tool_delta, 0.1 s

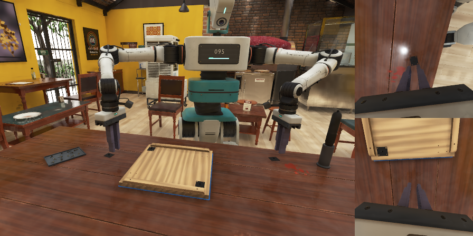R -264 377 743, 0 100 -1, -39 0 -92, 20. L 449 390 761, 0 100 -1, -6 1 100, 20. Base. Camera 440, 0 31 95, 100 -1 0

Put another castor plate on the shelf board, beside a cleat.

R460486502501499503500 L500500500500500500500 B500500500
